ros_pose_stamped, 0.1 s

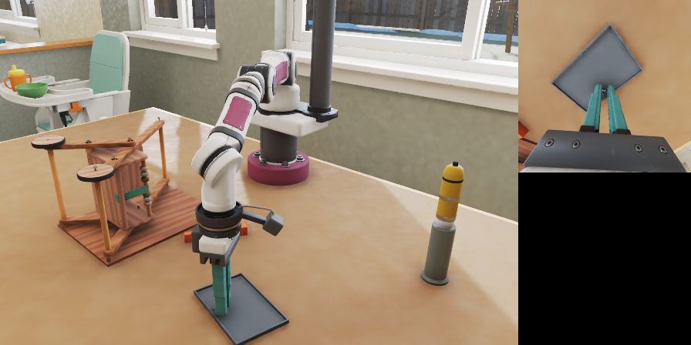R 488 314 781, 1 1 -100, 86 51 1, 10. Camera 865 758 1261, -66 -64 -40, -69 72 0
pose: {position: {x: 0.4882, y: 0.3142, z: 0.7809}, orientation: {x: 0.496, y: 0.868, z: 0.005, w: 0.003}}
gripper: {position: 0.0104}

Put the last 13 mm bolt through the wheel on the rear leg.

pose: {position: {x: 0.4880, y: 0.3144, z: 0.7784}, orientation: {x: 0.496, y: 0.868, z: 0.005, w: 0.003}}
